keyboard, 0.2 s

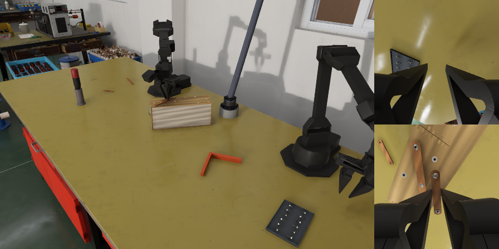R -88 504 1109, 1 100 -3, 70 -2 -71, 12. L 484 579 594, -29 95 -9, 89 24 -39, 28. Camera 664, 0 50 86, 100 -1 0

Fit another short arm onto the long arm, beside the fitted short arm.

R> x4 L> d42 f7 w3 i1 q3 l5
